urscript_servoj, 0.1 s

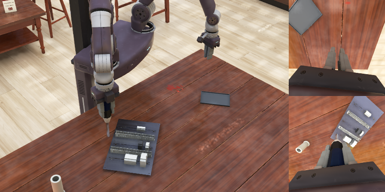R joints 57 6 21 106 0 47 -27, 251 -471 265, 0 -1 -100, 50 87 -1, 33. L joints 10 26 16 110 1 28 49, 414 257 151, 0 -1 -100, -87 50 -1, 13. Torso joints 700. Base. Camera 866 -1341 1218, -35 68 -64, 89 46 1
servoj([0.9893, 0.1045, 0.3739, 1.8453, 0.0023, 0.8135, -0.4695]) # right
rq_move(167) # right
servoj([0.1789, 0.4561, 0.2797, 1.9236, 0.0114, 0.4847, 0.8618]) # left
rq_move(219) # left
set_torso([0.700])
set_base([0.000, 0.000, 0.0000])

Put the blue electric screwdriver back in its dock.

servoj([0.9945, 0.1091, 0.3723, 1.8398, 0.0067, 0.8177, -0.4774]) # right
rq_move(254) # right
servoj([0.1741, 0.4539, 0.2801, 1.9258, 0.0066, 0.4835, 0.8705]) # left
set_base([-0.010, -0.038, 0.0000])
